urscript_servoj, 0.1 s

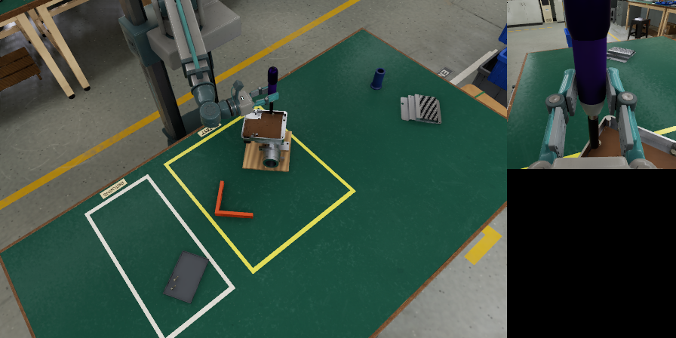R joints 22 75 23 23 88 -97 74, 562 41 233, 25 97 1, 97 -25 0, 29. Torso joints 635. Base. Camera 1283 -552 1185, -45 31 -84, 62 78 -5
servoj([0.3764, 1.3050, 0.023, 0.023, 1.5444, -1.6913, 1.3000])
rq_move(179)
set_torso([0.635])
set_base([0.000, 0.000, 0.0000])

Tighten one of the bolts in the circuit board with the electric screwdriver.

servoj([0.3790, 1.3044, 0.025, 0.025, 1.5392, -1.6922, 1.3018])
rq_move(255)
